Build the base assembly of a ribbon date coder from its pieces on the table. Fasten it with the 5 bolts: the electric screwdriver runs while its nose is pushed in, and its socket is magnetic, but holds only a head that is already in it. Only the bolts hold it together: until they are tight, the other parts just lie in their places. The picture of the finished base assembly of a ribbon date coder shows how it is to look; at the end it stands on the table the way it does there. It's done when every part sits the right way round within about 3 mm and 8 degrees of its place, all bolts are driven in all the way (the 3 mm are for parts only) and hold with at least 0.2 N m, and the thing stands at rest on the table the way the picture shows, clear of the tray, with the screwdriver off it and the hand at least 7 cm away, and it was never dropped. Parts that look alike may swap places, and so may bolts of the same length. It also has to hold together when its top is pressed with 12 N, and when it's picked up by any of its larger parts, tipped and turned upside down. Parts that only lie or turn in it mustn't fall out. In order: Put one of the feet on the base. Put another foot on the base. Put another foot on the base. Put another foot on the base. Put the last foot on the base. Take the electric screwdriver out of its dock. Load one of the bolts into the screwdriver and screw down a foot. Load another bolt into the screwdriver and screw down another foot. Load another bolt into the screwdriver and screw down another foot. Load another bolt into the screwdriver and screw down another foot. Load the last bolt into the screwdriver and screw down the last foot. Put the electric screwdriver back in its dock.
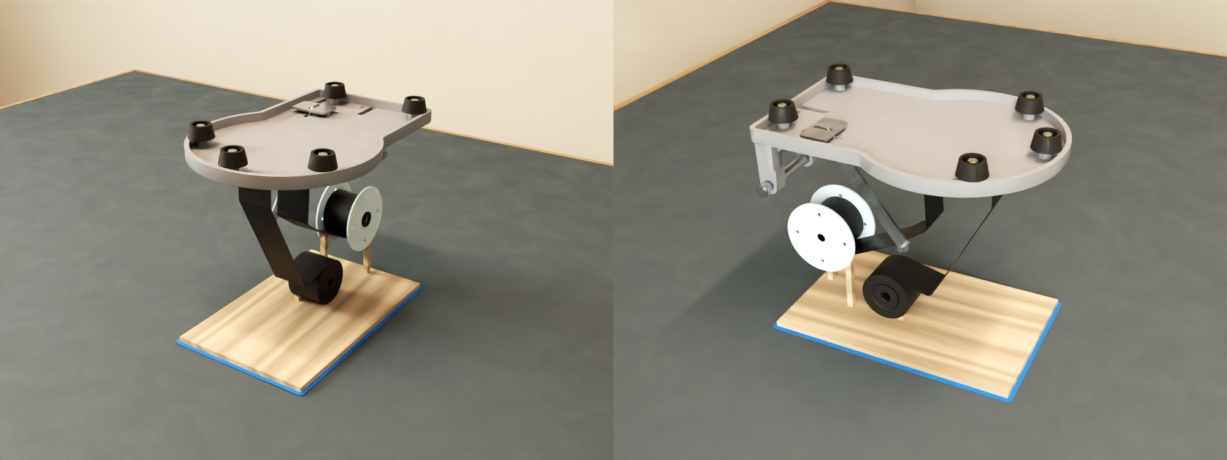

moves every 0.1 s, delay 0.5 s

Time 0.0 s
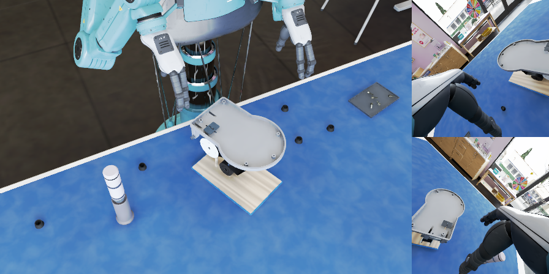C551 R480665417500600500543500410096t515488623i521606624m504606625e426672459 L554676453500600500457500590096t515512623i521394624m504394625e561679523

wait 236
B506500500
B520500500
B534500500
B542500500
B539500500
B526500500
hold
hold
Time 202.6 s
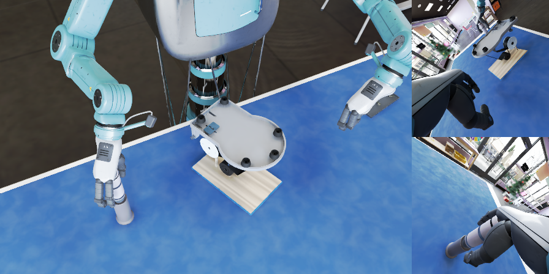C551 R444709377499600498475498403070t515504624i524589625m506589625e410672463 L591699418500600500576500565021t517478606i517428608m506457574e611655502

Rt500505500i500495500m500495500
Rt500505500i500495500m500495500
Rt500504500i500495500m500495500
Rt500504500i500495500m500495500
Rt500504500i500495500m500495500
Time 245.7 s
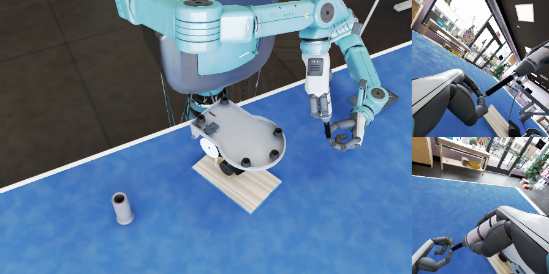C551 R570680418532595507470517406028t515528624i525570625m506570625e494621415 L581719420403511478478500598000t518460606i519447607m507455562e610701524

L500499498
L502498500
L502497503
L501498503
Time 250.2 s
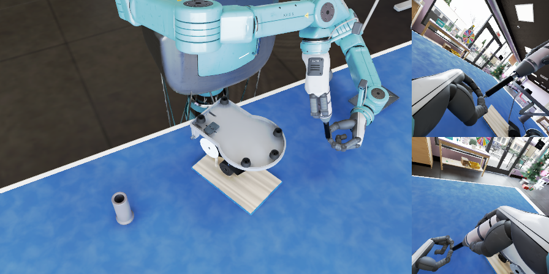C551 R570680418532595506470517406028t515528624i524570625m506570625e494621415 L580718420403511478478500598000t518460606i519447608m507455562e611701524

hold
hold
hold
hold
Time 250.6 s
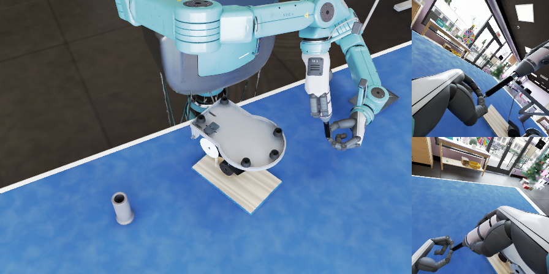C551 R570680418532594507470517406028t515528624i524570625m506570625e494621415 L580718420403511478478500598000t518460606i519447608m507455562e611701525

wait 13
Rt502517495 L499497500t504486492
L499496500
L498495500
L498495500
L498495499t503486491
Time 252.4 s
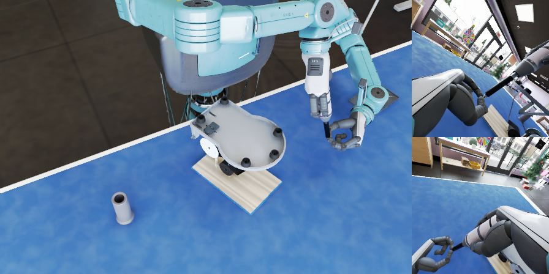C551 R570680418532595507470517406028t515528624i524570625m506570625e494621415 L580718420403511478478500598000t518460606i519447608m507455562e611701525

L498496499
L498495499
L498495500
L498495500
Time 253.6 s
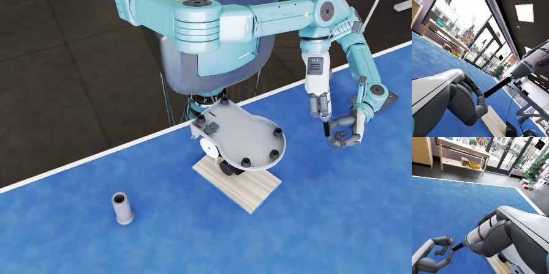C551 R569679418532595507470517406027t514528624i524570625m506570625e494621415 L579716420403511478478500598000t517459606i519447608m507455562e612700525

hold
hold
hold
hold
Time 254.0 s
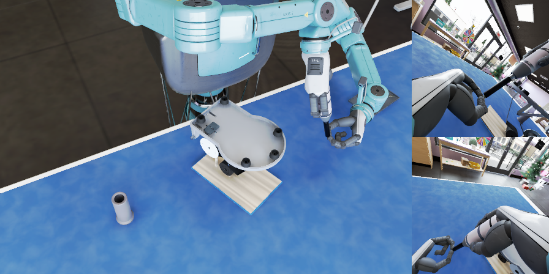C551 R570680418532595506470517406028t515528624i524570625m506570625e494621415 L579716420403511478478500598000t518459606i519447608m507455562e612701525

hold
hold
hold
hold
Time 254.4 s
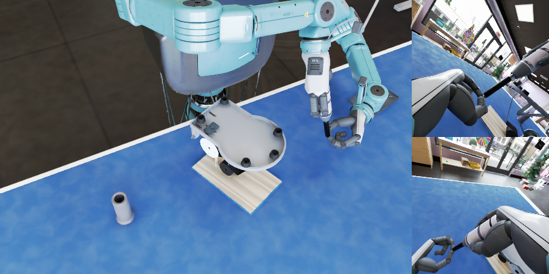C551 R570680418532595507470517406028t515527624i524570625m506570625e494621415 L579716420403511478478500598000t518460606i519447608m507455562e612701525

hold
hold
hold
hold
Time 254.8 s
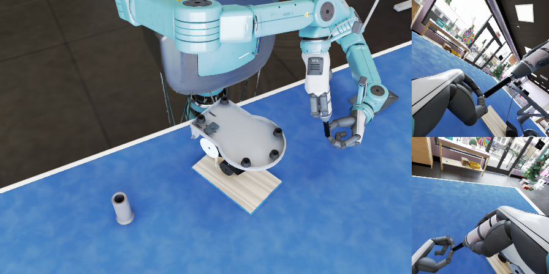C551 R570680418532595507470517406028t515527624i524570625m506570625e494621415 L579716420403511478478500598000t517460606i519447608m507455562e612701525

hold
hold
L499497499
Rt502518495 L498496499
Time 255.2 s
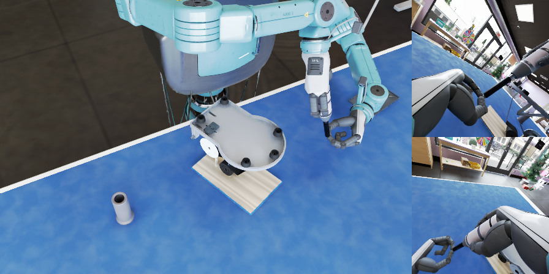C551 R569680418532595507470517406028t515527624i524570625m506570625e494621415 L579716420403511478478500598000t517460606i519447608m507455562e612701525

Lt504486491
L499497500
Rt503518495 L499497500
L498497500i503513490
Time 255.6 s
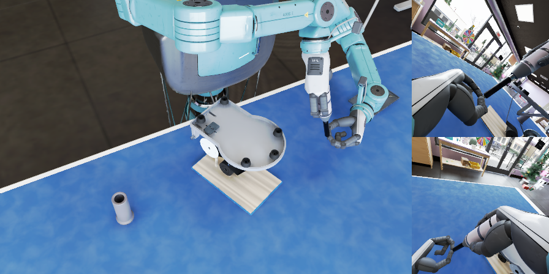C551 R570680418532595507470517406028t515527624i524570625m506570625e494621415 L579716420403511478478500598000t518459606i519447608m507455562e612701525

L498497500
hold
Rt504518495
hold
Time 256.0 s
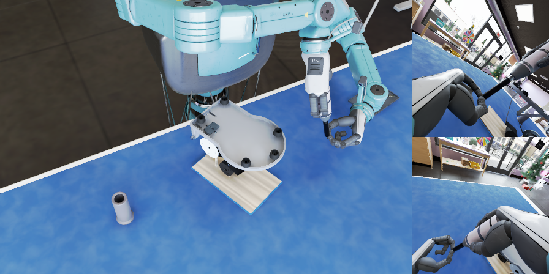C551 R570680418532595507470517406028t514527624i524570625m506570625e494621415 L579715420403511478478500598000t518460606i519447608m507455562e612700525

Lt505486491
Le490508499
hold
hold
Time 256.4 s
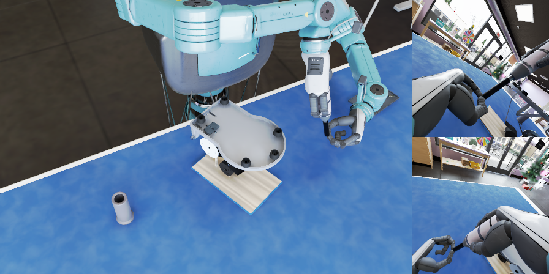C551 R569679418532595507470517406028t514527624i524570625m506570625e494621415 L579715420403511478478500598000t518460606i519447607m507455562e612700525

hold
hold
hold
Rt504518495
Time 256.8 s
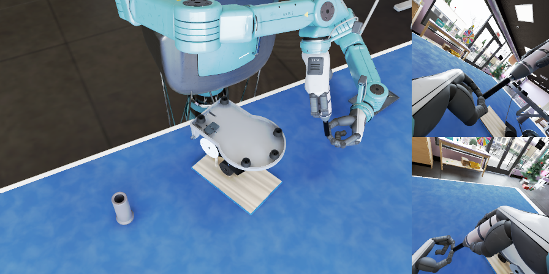C551 R570679418532595507470517406028t514527624i524570625m506570625e494621415 L579715420403511479478500598000t518460606i519447607m507455562e611701525

hold
hold
hold
hold
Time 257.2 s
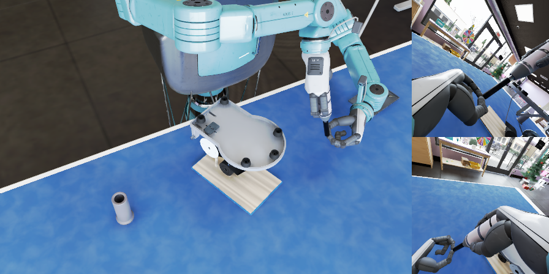C551 R570679418532595507470517406028t514527624i524570625m506570625e494621415 L579715420403511479478500598000t518460606i519447607m507455562e610702525

hold
hold
L499498499t503490494i502510494
L499499499t501497498i501503498
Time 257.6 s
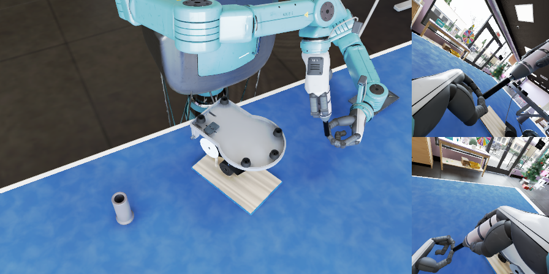C551 R570679418532595507470517406028t514527624i524570625m506570625e494621415 L579715420403511479478500598000t518460606i519447607m507455562e610702525

L500500500t500501500i500499500
L502501501t500502500i499498500
L505502502t500503500i499498500
L511504503t500503500i499497500
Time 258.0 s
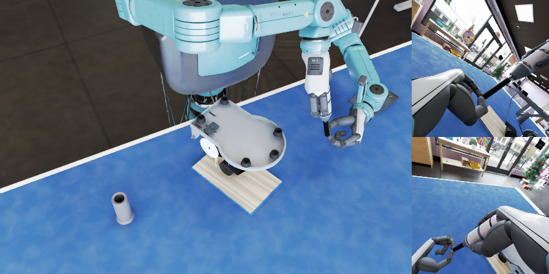C551 R569679418532595507470517406028t515527624i524570625m506570625e494621415 L579715420403511479478500598000t518460606i519447607m507455562e610702525

L514505503t500506501i499495500m500501502
L510505503t500504500m500501507
Lm500502507
Li500499500m500501507
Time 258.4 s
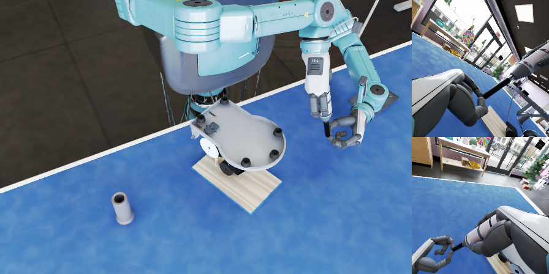C551 R570680418532595507470517406028t516527624i524570625m506570625e494621415 L580716420403511478478500598000t517461606i519445607m507455562e610702525

Rt502518495 Lm499500505
hold
Ri498490498 Lm500500502
Rt501518495 Lm500500502
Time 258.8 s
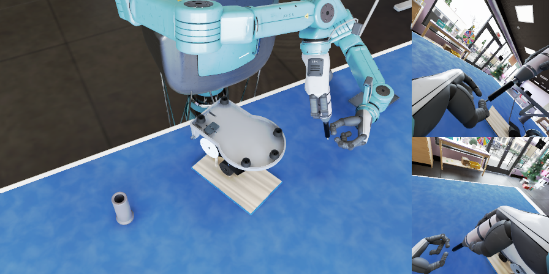C551 R570681418532595507470517406028t516527624i524570625m506570625e494621415 L584717421403511478478500598003t517466606i518440608m507456567e610702525

hold
Rm501492497
hold
hold
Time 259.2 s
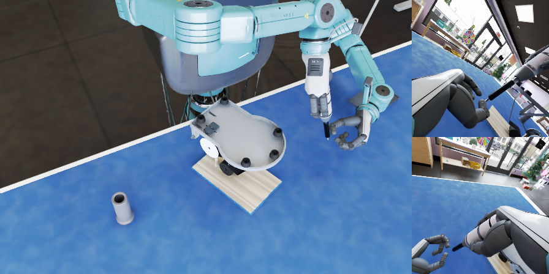C551 R570680418532595507470517406028t516527624i524570625m506570625e494621415 L584717421403511478478500598003t517466606i518439608m506457573e610702525

hold
hold
hold
hold
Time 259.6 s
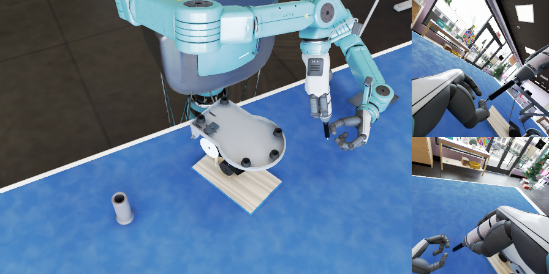C551 R570680418532595507470517406028t516527624i524571625m506570625e494621415 L584717421403511478478500598003t517467606i518439608m506457574e610702525

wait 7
Rt501518494
hold
hold
Rt501518495
hold
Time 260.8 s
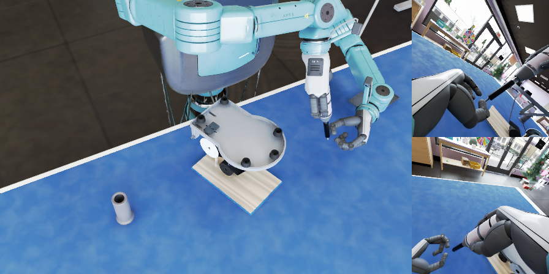C551 R570680418532595507470517406028t516527624i524571625m507570625e494621415 L584717421403511478478500598003t517467606i518439608m506457574e610702525

hold
Ri499490498
hold
hold
hold
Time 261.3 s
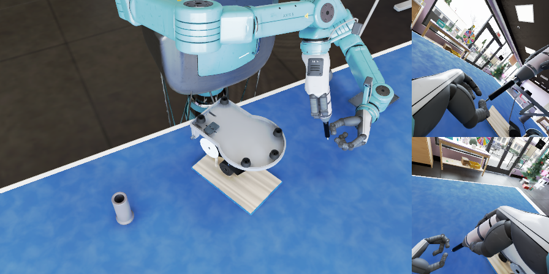C551 R570680418532595507470517406028t515527624i524570625m507570625e494621415 L584717421403511478478500598003t517467606i518439608m506457574e610702525

hold
hold
hold
hold
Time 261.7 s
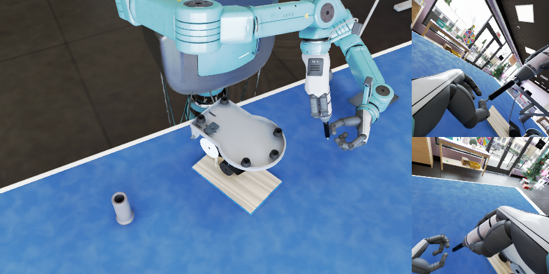C551 R570680418532595507470517406028t515527624i524570626m507570625e494621415 L584717421403511478478500598003t517467606i518439608m506457574e610702525

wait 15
Rm499492497
hold
hold
hold
hold
hold
hold
hold
R500498500
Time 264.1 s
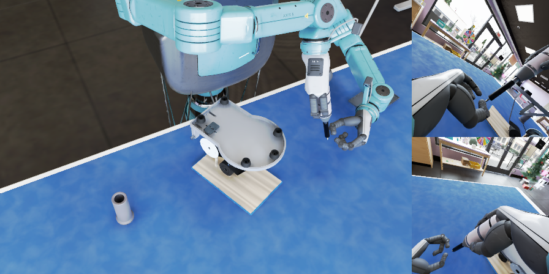C551 R570680418532595507470517406028t515527624i524570626m506570625e494621415 L584717421403511478478500598003t517467606i518439608m506457574e610702525

R499491499e498500499 L504497503500502498500
R497482498499499501500 L509495507499504496500
R492472493498496502500 L515495514497506492500
R486465488498494504500 L518497521495509489500
R479463483497492506500 L519499524495511487500
R475464481496490507500 L519501524495511486500
R473466478496488508500 L520502525495511486500
